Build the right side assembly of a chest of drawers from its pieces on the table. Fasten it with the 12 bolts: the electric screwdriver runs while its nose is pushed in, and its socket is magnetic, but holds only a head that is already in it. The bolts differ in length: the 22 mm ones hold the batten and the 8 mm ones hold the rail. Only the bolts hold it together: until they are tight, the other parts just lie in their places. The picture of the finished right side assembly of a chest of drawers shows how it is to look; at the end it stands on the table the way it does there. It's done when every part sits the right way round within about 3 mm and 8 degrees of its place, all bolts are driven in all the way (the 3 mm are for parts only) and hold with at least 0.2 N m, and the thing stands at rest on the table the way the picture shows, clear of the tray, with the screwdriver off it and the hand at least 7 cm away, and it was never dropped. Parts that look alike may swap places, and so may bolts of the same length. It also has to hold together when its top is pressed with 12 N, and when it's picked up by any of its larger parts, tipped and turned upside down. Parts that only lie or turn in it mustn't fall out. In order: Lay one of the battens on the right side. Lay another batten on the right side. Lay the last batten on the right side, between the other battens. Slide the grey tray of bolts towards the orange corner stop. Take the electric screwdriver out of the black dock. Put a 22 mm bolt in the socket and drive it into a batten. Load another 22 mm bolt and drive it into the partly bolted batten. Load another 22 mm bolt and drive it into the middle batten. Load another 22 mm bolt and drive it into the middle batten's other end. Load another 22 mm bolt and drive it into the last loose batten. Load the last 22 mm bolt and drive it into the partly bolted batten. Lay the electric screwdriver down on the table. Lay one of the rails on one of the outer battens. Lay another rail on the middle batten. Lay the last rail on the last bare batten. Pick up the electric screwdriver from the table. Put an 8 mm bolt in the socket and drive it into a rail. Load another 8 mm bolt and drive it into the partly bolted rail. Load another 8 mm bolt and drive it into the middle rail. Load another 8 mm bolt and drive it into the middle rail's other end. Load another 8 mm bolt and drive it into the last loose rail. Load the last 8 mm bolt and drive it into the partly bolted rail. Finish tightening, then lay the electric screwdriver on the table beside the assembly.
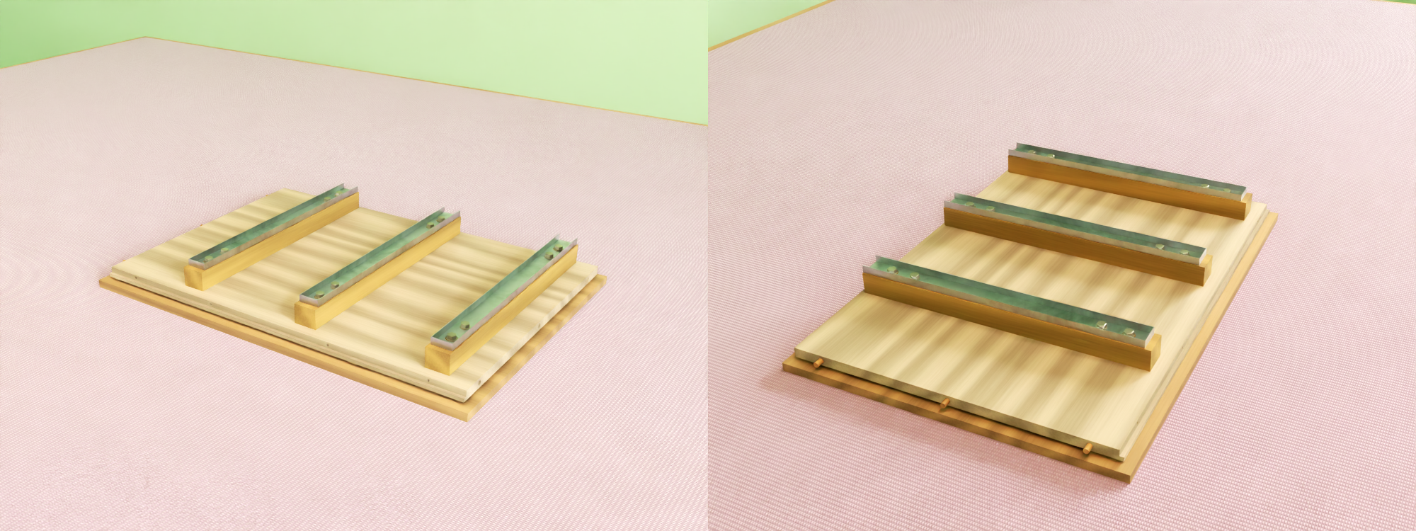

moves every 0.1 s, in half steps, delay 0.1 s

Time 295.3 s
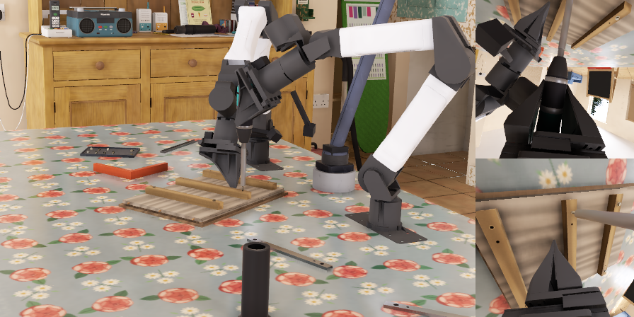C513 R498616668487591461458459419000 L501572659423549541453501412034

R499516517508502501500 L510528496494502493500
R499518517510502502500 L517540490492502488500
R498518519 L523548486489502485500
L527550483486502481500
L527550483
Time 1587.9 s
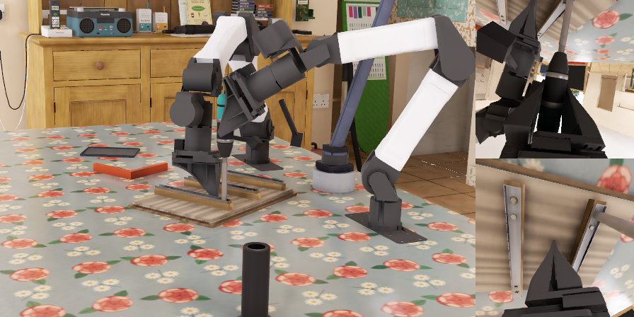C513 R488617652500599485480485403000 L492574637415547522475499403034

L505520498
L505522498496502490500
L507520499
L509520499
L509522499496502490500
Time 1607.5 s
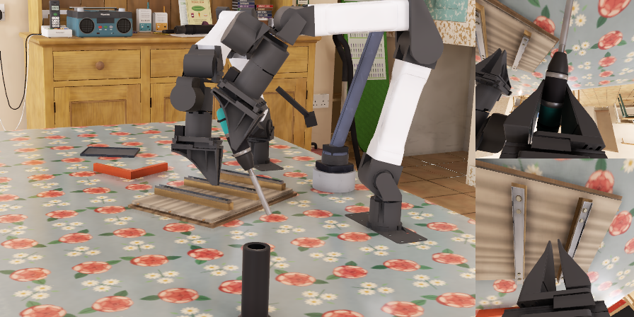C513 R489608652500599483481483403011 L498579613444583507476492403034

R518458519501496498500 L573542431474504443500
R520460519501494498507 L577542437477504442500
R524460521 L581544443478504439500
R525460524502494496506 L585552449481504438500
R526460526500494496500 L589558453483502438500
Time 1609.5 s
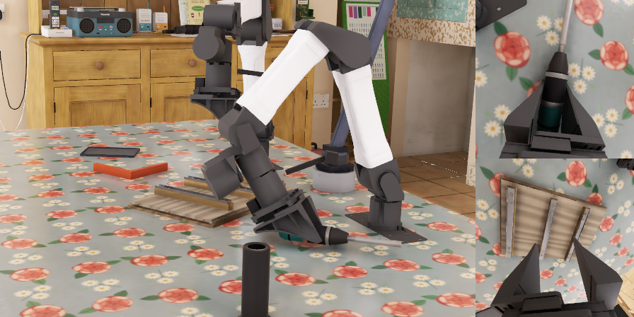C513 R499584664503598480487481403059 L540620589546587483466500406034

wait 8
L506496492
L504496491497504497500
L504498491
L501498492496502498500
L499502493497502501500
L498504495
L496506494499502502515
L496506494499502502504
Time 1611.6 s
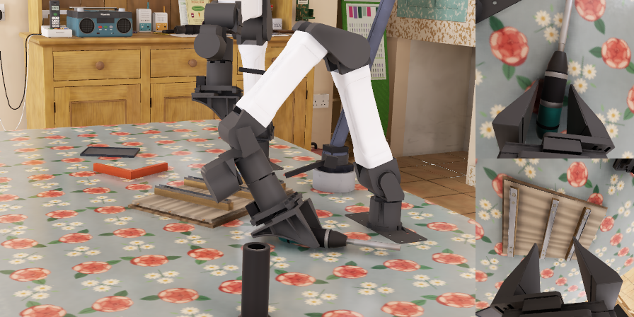C513 R500583665503598480487481403059 L539621589545588483467499406052

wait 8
L498498499
L496490505500500500500
L491480507
L483464508
L482452506
L490442498
L499442491502498496500
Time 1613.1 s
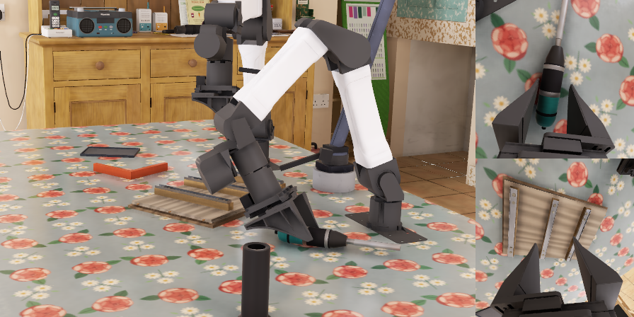C513 R500583665503598480487481403059 L535617589542589482465497406052

L510450487
L514462488
hold
L510486496501504494500
hold
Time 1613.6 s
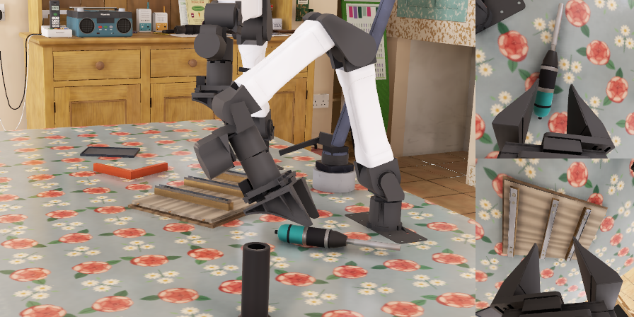C513 R500583665503598480487481403059 L535610587543589483467498406052

hold
L504494495
hold
hold
hold
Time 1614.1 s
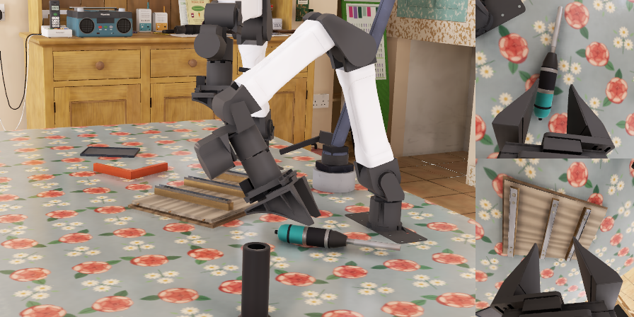C513 R500583665503598480487481403059 L536609587544588483467498406052

hold
hold
hold
hold
hold
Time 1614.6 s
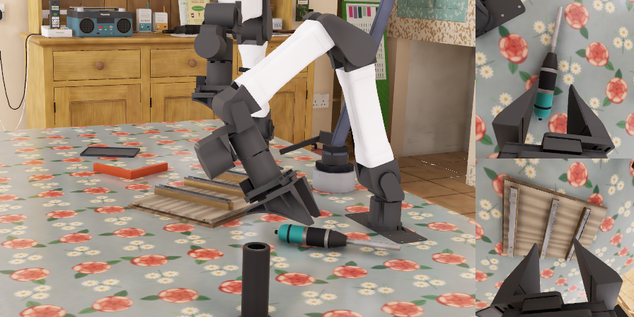C513 R500583665503598480487481403059 L536609587544588483467498406052

done
